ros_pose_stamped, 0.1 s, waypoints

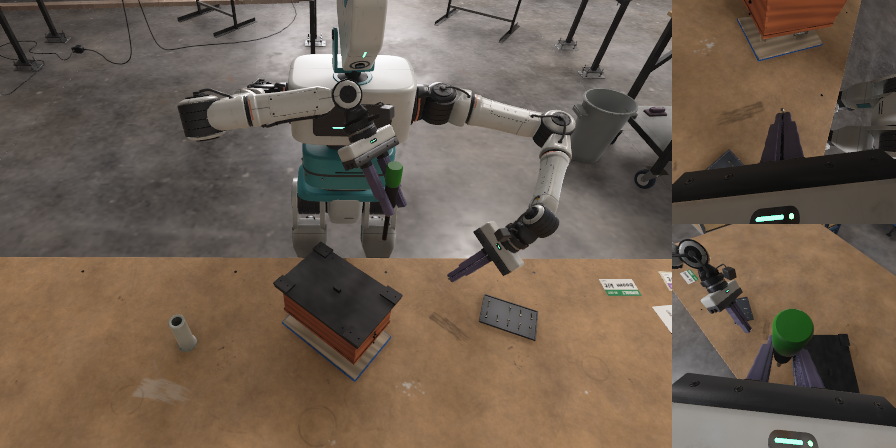R 417 86 1124, 49 43 -76, 66 -75 0, 30. L 422 275 872, 2 -61 -79, -83 -46 33, 2. Base. Camera 1087 -64 1767, -69 2 -72, 1 100 2
right_pose: {position: {x: 0.4174, y: 0.0857, z: 1.1236}, orientation: {x: -0.876, y: -0.334, z: -0.325, w: 0.123}}
right_gripper: {position: 0.0295}
left_pose: {position: {x: 0.4225, y: 0.2746, z: 0.8719}, orientation: {x: 0.839, y: -0.439, z: 0.158, w: 0.279}}
left_gripper: {position: 0.0016}
base: {forward: 0.0000, left: 0.0000, turn_left: 0.000}

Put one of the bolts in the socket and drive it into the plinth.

right_pose: {position: {x: 0.4174, y: 0.0855, z: 1.1251}, orientation: {x: -0.879, y: -0.327, z: -0.324, w: 0.122}}
right_gripper: {position: 0.0005}
left_pose: {position: {x: 0.4119, y: 0.1805, z: 0.9207}, orientation: {x: 0.689, y: -0.509, z: 0.315, w: 0.409}}
left_gripper: {position: 0.0000}
base: {forward: 0.0000, left: -0.0001, turn_left: 0.000}
